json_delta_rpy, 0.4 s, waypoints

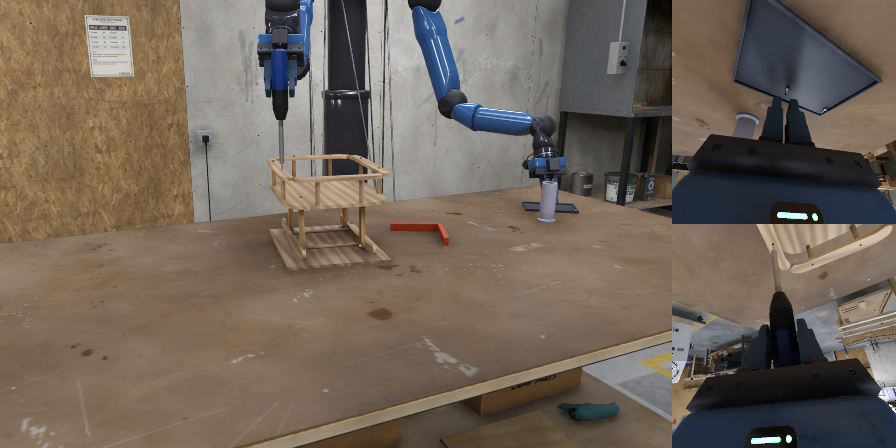R 792 -383 364, 60 -14 -78, 22 97 0, 36. L 554 438 32, 42 -5 -91, 11 99 0, 10. Base. Camera 1982 -561 406, -94 23 -26, 24 97 0

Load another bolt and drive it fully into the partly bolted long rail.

{"right": {"position": {"x": -1.6, "y": 0.4, "z": -3.0}, "rotation": {"roll": 0.0, "pitch": -0.1, "yaw": 0.0}, "grip": 0.00}, "left": {"position": {"x": 0.6, "y": -0.4, "z": -9.7}, "rotation": {"roll": 0.5, "pitch": -0.1, "yaw": -0.5}}, "base": {"forward": 0.1, "left": -0.1, "turn_left": 0.0}}
